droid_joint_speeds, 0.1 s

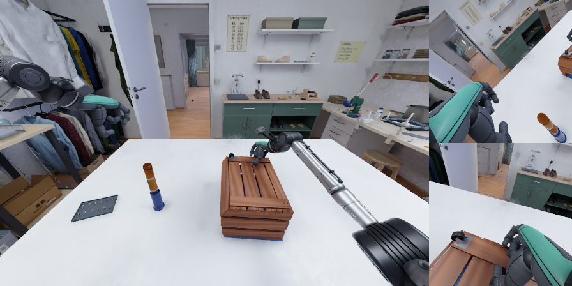R joints 59 26 -32 67 50 -63 28, 696 -173 924, 2 44 -90, 100 -7 -1, 24, tips 16 20 107, 16 74 108, 6 44 74, -10 40 66, -22 39 60. L joints 70 61 -32 101 70 -80 13, 568 306 1138, 17 -5 -98, -95 25 -18, 25, tips 16 -19 107, 16 -75 108, 7 -44 74, -10 -40 66, -21 -39 60. Torso joints 251. Base. Head 0 23. Camera 146 0 1330, 87 0 -49, 0 -100 0

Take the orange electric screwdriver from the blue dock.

[0.15, 0.06, -0.08, 0.10, -0.14, -0.23, 0.04, 0.75, 0.000, 0.000, 0.000, 0.000, 0.000, 0.000, 0.000, 0.000, 0.000, 0.000, 0.000, 0.000, 0.000, 0.000, 0.000, 0.00, 0.00, 0.00, 0.00, 0.00, 0.00, 0.00, 0.74, 0.000, 0.000, 0.000, 0.000, 0.000, 0.000, 0.000, 0.000, 0.000, 0.000, 0.000, 0.000, 0.000, 0.000, 0.000, 0.000, 0.000, 0.000, 0.00, 0.00, 0.00]
